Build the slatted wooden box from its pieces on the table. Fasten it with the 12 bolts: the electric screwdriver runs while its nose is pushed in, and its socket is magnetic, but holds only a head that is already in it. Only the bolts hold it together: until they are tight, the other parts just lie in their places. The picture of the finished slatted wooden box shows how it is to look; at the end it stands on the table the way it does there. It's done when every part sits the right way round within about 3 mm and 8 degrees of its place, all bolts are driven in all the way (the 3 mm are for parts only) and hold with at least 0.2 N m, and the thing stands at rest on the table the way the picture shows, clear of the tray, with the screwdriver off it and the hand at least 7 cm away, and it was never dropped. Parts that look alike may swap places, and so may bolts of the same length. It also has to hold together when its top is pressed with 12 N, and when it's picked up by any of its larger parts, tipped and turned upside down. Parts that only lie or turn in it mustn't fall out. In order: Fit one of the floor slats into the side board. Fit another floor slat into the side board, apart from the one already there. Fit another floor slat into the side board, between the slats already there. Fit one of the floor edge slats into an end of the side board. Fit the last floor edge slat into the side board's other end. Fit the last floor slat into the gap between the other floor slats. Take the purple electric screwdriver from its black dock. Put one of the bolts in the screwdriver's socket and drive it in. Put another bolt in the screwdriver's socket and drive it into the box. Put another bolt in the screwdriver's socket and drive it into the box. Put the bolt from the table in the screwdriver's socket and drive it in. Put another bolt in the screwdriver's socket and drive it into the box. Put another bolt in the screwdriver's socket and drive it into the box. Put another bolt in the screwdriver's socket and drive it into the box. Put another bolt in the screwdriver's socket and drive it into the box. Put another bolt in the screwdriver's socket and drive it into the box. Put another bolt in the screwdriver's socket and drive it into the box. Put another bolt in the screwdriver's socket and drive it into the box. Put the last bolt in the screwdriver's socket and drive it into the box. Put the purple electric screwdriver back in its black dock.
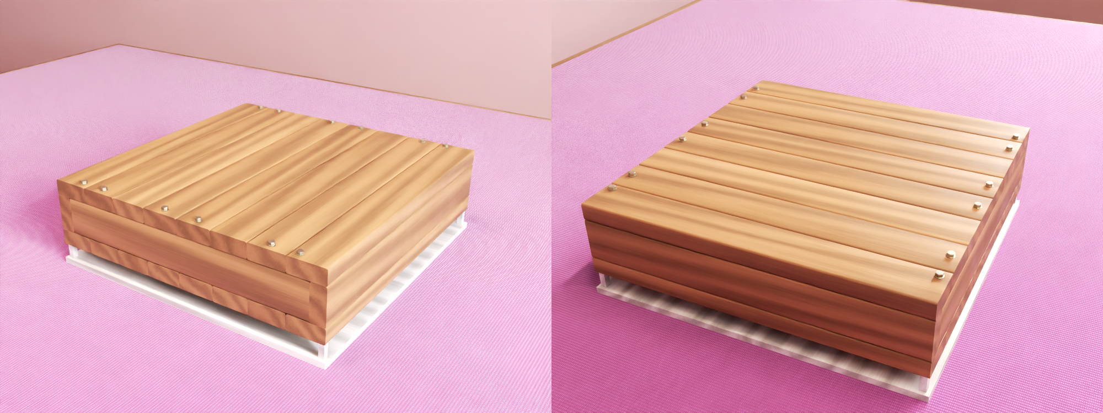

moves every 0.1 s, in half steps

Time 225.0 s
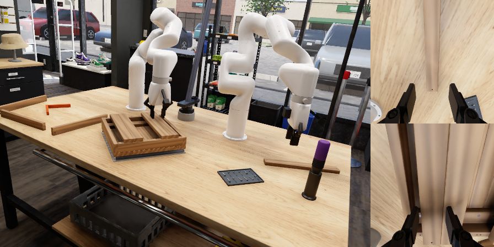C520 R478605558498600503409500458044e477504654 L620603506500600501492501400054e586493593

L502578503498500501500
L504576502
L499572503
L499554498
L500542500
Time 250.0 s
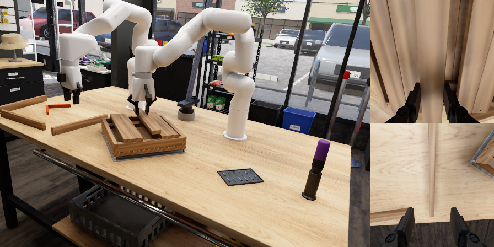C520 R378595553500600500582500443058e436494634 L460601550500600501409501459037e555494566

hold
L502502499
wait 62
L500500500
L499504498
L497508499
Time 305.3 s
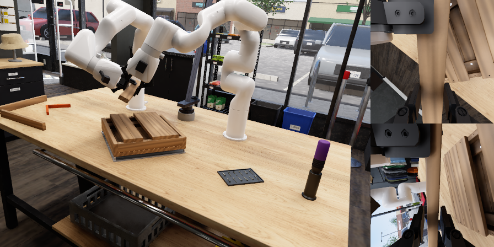C520 R450568537591542499458591500026e442500621 L454566512458591500591542498037e566491569

hold
hold
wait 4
R497500499
R491496501
R481492500500500500504
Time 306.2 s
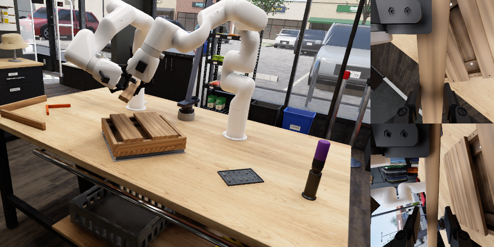C520 R449568537591542499458591500040e442501621 L454566512458591500591542498037e566491569

R469486500498500501500 L496504498501498497500
R462484500496498500506 L491510496503494493500
R455482499489494502500e492508486 L482522494504488488500
R449484501484492505506 L476530491504484484500
R447484502475486508500 L468544489507478477500
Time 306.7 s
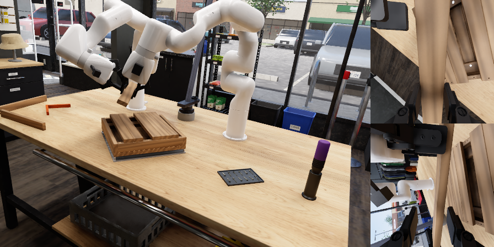C520 R439564537590544499456590492052e439502619 L450570510465594499593535506037e561493564

R444490504467482511506 L463556485508474474500
R448498506461476512500 L463566485507470470500
R445502510454472514500 L465568484506470468500
R445506510453470515500 L469566488504472472500
R441508508451468516500e491504494 L478568490503476477500
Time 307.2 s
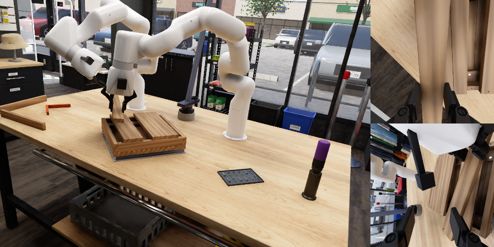C520 R425564539584554500453574451058e435502618 L441587507491600500594509532037e542503552

R441510508452466517500 L484560493501482483500
R441512508452464517500 L486554497502488487500
R440514509454464516500 L492542498500494493500
R445516510456462515500 L496530498
R447516509456460515500 L498516497
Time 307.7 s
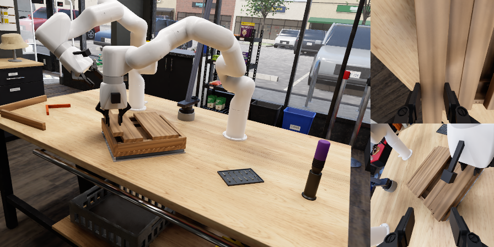C520 R411566541577564500465542416058e432504616 L439599505501600500591499542037e533511548

R444516508457460517500 L498514501
R447518509457458517500
R446518507458456516500
R443516507461456517500e490508492
R448516506461454517500
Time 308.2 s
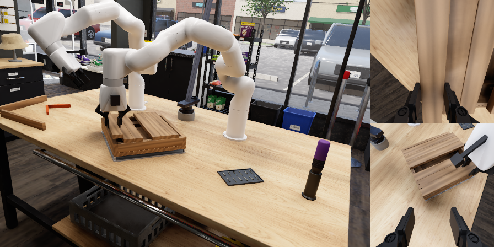C520 R396571543567575500497502400058e428505615 L438601505500600499591500542037e532511548

R445520510461452517500
R441518510464452517500
R447520509467452515500
R450520507467452515500
R445520513468452517500
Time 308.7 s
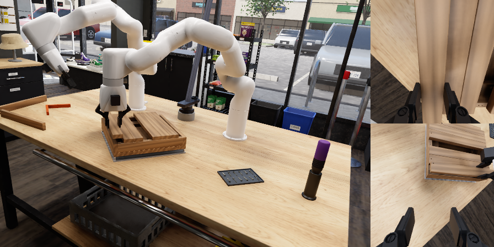C520 R381576545554584500545472415058e425505614 L438601505500600500591500541037e532511548

R446520512468448517500
R445522513471446518500e494504494
R445522510473446517500
R446520507474446516500
R442520509475446517500
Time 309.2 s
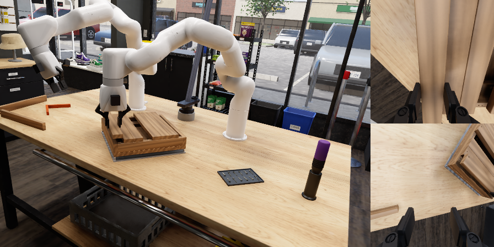C520 R366581548541591500582463456058e422506614 L438601505500600500591500541037e532511548

R446522507477446516500
R444522508478444518500
R441520510482444516500
R443518511482442516500
R443516511484442517500
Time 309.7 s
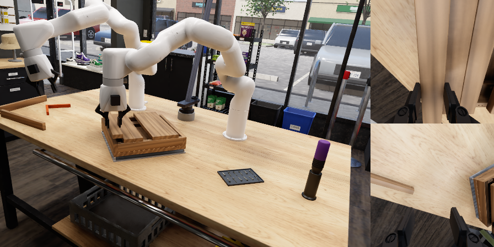C520 R352587550528596500596472508058e418508613 L438601505500600500591500541037e532511548

R444516508484442517500e493504497
R446518507487442517500
R442520512489442516500
R445518513492442517500
R445518510492440517500
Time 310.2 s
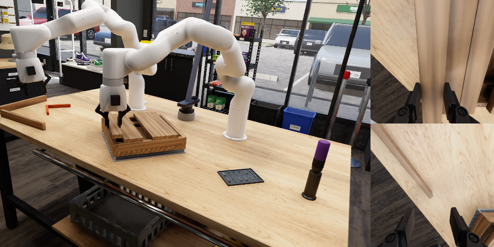C520 R337591553513599501580489558058e415509613 L438601505500600500591500541037e532511548

R449516508493444516500
R450514510495448515500
R463510504496456512500
R470508504497464511500e497504495
R479506504500478507500
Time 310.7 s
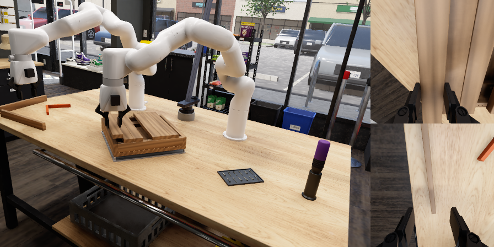C520 R327594555502600500550499586058e412510613 L438601505500600500591500541037e532511548

R487504501500486504500
hold
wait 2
R500500500
hold
hold
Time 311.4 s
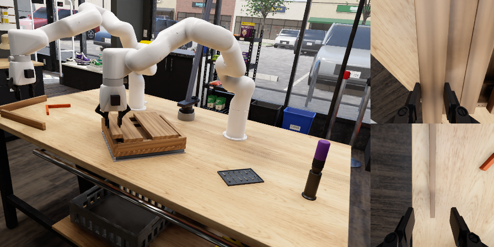C520 R324595555500600500543500590058e412511612 L438601505500600500591500541037e532511548

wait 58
L500502500
L501508502
L500514504
L500518504
L499514503
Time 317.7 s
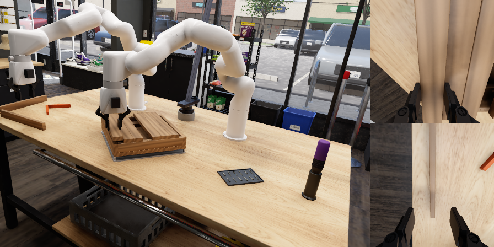C520 R324595555500600500543500590058e412511612 L438604506500600500591500542037e532512548

L501512502500498500500
L502506503
L502504503500500500500
L501500502497500499500
L501502502
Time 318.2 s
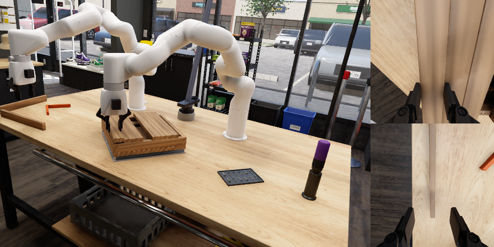C520 R324595555500600500543500590058e412511612 L439605506501600498591500542037e532512548

L501502502497500499500
L502504499
L502504499496500498500
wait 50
L503504498
hold
hold
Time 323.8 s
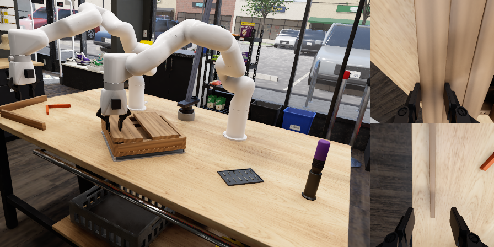C520 R324595555500600500543500590058e412511612 L439605506501600497591500542037e532511548

hold
hold
hold
hold
hold
hold
hold
hold
hold
hold
hold
hold
hold
hold
hold
hold
hold
hold
hold
hold
hold
hold
hold
hold
hold
hold
hold
hold
hold
hold
hold
hold
hold
hold
hold
hold
hold
hold
hold
hold
hold
hold
hold
hold
hold
hold
L503504498
hold
L505504497
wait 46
L503504498500500500515
L503504498500500500507
hold
hold
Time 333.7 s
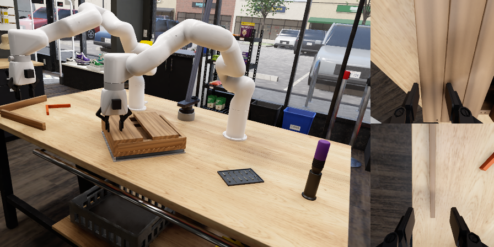C520 R324595555500600500543500590058e412511612 L439606506501600497591500542045e532511549

hold
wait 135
R500500500500500500503
R500508500500500500503
R500518500500500500492
R500540500
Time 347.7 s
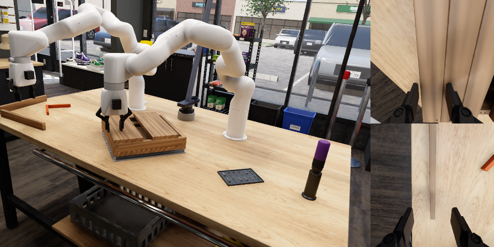C520 R324598555500600500543500590059e412511612 L439606506501600497591500542044e532511549

R500558500500500500484
R503574501
R504580502498500501500
R504572502
R501566506
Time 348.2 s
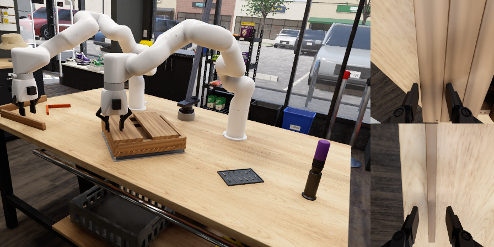C520 R325616556500600499543501591045e409516608 L439606506501600497591500542044e532511549

R501552502
R500540500e496518486
R497526499
R500514500
hold
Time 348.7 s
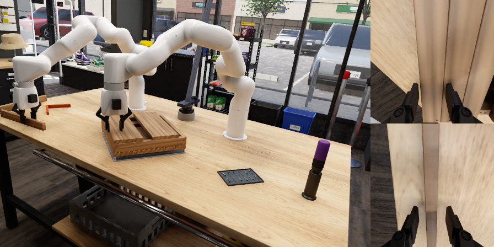C520 R325624556499600499543501591045e408519606 L439606506501600497591500542044e532511549

hold
R500500500
R500500500500500500460
R500500500500500500460
R500500500500500500460
R500500500500500500460
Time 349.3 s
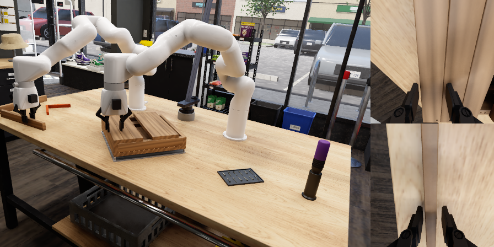C520 R325624556499600499543501590026e408519606 L439606506501600497591500542044e532511549

hold
hold
hold
hold
hold
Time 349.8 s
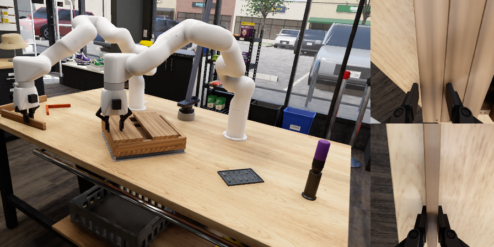C520 R325624556499600499542501591015e408519606 L439606506501600497591500542044e532511549

hold
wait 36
R498496501 L502500499
R498492501 L502494499
R497482499 L502484499500502500500
R501468497 L497468499
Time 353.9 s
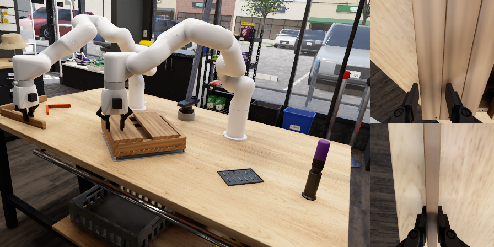C520 R324623556500600499543501590015e408519606 L440605506502600497591500542044e532511549

R502454496500498500500 L495456503504506502504
R508442498499496498500 L491450508510514505500
R515438502499494498500 L488448512515522510503
R525430503496490498500 L484446519517528513500
R543430505493486497500e533456536 L478448530520534518500
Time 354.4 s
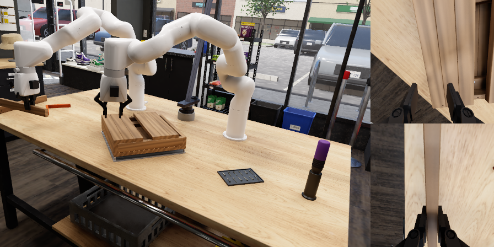C520 R328606556501600497537503593015e412511612 L436591509494599508597504525047e536509548

R555434509493482497500 L476454538525542522500
R567438511492478498500 L473458537527544526505
R574444514491478496500 L468462540527544528500
R581454514491478496500 L468468543526544531507
R585460514491476496500 L469466542523542533500
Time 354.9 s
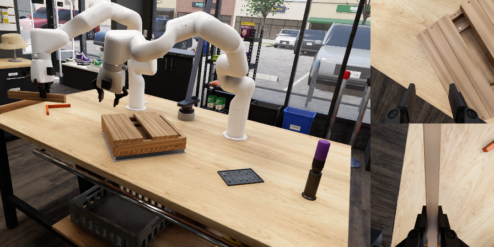C520 R345593559504599489521510597015e422498628 L430581519480593532597523493054e538509543

R590462513491476496500 L468468543522542536500
R588466514491478496500 L466470549521540539500
R587468513491478496500 L468474548520538541503
R585468514489476497500 L466470549518536545500
R584470512487476498500 L465470547516534546500
